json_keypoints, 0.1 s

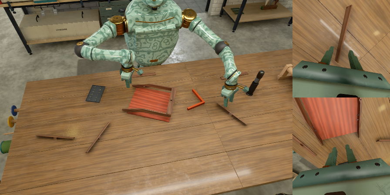R 470 -229 164, 1 0 -100, 90 -43 0, 28. L 667 362 82, 20 12 -97, 50 -87 0, 47. Base. Camera 1343 -290 1068, -63 12 -77, 19 98 0
{"right": {"points": [469.7, -229.1, 283.8, 448.8, -218.9, 163.7, 491.9, -239.3, 163.9]}, "left": {"points": [642.3, 347.3, 198.8, 683.3, 332.5, 82.1, 649.8, 390.9, 82.3]}, "base": [0.0, 0.0, 0.000]}

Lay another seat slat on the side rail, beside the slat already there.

{"right": {"points": [469.7, -229.2, 283.9, 448.8, -218.8, 163.8, 491.8, -239.3, 164.0]}, "left": {"points": [662.4, 358.9, 178.5, 683.5, 335.6, 58.9, 653.9, 388.1, 58.6]}, "base": [0.0, 0.1, 0.000]}
